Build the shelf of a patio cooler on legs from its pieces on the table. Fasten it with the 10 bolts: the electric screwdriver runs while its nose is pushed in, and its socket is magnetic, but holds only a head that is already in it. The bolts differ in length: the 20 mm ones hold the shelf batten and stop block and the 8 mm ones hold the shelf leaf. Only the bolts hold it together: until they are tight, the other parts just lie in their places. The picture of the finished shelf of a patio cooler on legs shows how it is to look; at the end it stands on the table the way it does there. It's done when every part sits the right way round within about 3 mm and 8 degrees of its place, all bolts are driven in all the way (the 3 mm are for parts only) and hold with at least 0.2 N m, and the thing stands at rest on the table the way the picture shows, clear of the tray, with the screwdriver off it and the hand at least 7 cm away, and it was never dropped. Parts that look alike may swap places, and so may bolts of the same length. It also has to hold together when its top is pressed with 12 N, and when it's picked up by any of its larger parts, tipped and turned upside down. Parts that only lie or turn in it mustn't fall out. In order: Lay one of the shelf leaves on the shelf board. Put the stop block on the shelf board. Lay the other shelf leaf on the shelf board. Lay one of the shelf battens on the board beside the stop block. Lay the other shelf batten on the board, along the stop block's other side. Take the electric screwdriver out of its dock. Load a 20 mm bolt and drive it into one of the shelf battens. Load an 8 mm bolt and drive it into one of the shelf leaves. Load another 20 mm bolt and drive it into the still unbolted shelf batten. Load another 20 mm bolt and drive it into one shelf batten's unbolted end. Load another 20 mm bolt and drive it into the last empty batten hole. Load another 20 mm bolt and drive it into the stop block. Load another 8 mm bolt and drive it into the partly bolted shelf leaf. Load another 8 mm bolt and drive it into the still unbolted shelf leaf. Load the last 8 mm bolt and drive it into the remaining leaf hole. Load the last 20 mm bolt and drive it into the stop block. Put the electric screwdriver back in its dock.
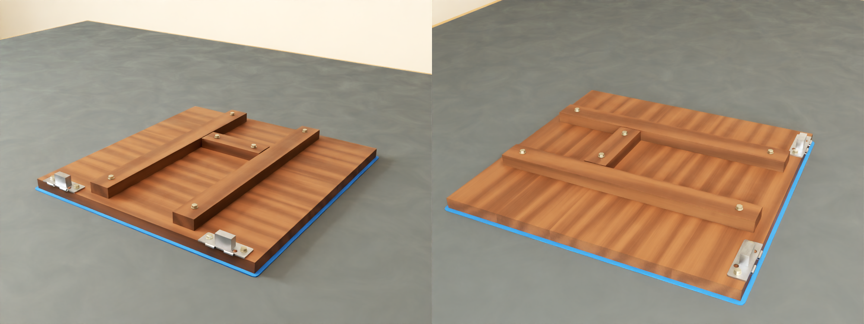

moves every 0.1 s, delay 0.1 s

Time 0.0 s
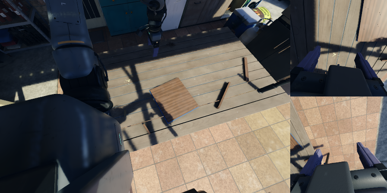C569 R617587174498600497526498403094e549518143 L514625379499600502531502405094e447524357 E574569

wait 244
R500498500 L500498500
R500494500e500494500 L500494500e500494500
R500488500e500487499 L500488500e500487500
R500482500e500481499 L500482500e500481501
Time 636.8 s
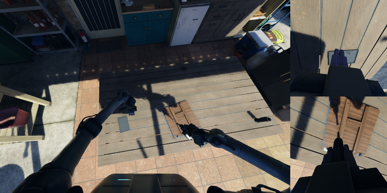C568 R572698265503594533571474566029e640600209 L472726298496598479525481405002e428634260 E500569

R482501509512496501500 L506499503499487500500
R481500509512496501500 L505499503499487500500
R478501508513495501500 L506499504499486500500
R473504506514495501500 L507500504498483500500
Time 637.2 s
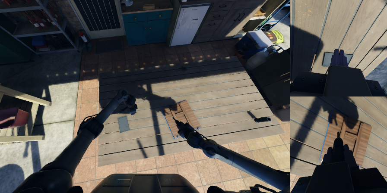C568 R564699270499587550567463564029e635608204 L474725300500597477544479412002e430634260 E500569

R467507504516495501500 L510499506498479499500
R459508502518494502500 L512499507498475499500
R453508498519493503500 L513500508497471499500
R450509494518493503500 L515501509497468498500
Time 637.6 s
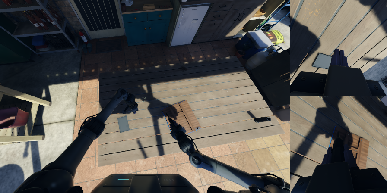C568 R549702271492572569563450559029e622625196 L478725303509597476571476433002e433634260 E500569

R449509490517494503500e461533488 L515501509498468498500
R450509487516495504500 L514502509498468498500
R452511486515495504500 L514502510498468497500
R455512485513495504500 L514502511498468497500
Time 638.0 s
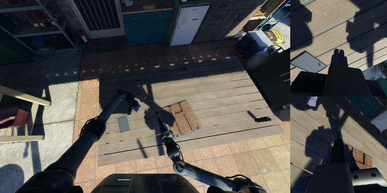C568 R528707267483551584561439550029e605637191 L484725307524595480593472476002e433637256 E500569

R457513489511495503500 L514503511499468497500
R461513495509496503500 L514504511500468497500
R472511505506498502500 L512505511500470497500
R485508510 L511506510500473497500
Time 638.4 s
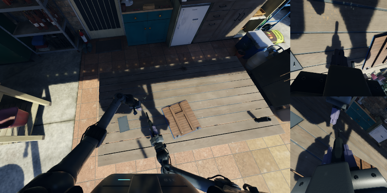C568 R510713264475537590561434544029e589645190 L488727311535594492592468523002e434642247 E500569

R495504509 L511508508501481498500
R499501503 L510511505501489499500
L505508503
L502503501500499500500
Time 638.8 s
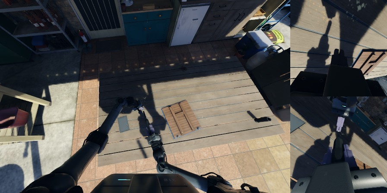C568 R507715267475536590561434544029e587645192 L492731314538593502582466545002e436644243 E500569

hold
R500499500 L500500500
R500499500501500501500
hold
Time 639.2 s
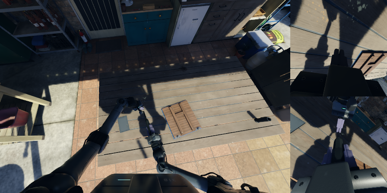C568 R507715267475536590561434544029e587645192 L492731314538593502582466546002e436644243 E500569

hold
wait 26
L500499499
L501496494
L501493489
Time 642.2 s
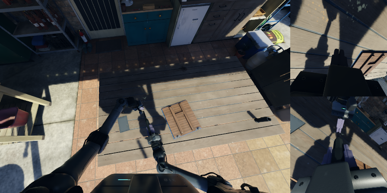C568 R507715267475536590561434544029e587645192 L493730313538593502582466546002e436645242 E500569

L501494490
L500496495
L500498498
L500499499
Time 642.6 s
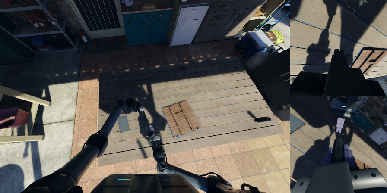C568 R507715267475536590561434544029e587645192 L493728310538593502582466546002e435646239 E500569

hold
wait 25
L500499499
L500499498
L501500497
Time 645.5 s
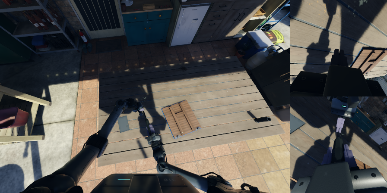C568 R507715267475536590561434544029e587645192 L493728310538593502582466545002e435646238 E500569

L501500496
L502499496
L502499495
hold
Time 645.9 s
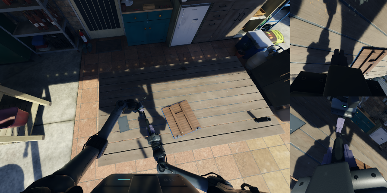C568 R507715266474536590561434544029e588645191 L493728309537593502582466546002e434647237 E500569

R500500503500501502500
R500500503497505512500
R499500503492509523500
R499500503489513533500e496499493
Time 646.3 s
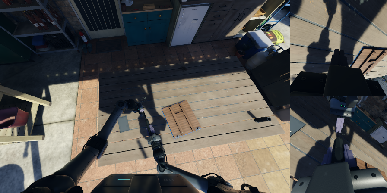C568 R507714266474536590571444543029e587645189 L493728308537593503582466546002e434647237 E500569

R500500503487516540500 L502500498
R500500502486517543500
R500500502486518543500
R500500502486518543500 L502499499
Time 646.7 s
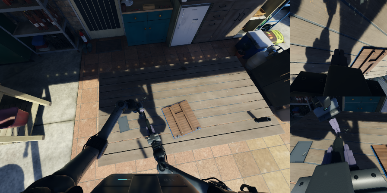C568 R506713266472538588596503529029e585644184 L493728308538593502582466546002e435647237 E500569

R500500502486517542500e493498488
R500500502488515536500
R500500502490512528500
R499500502494507516500
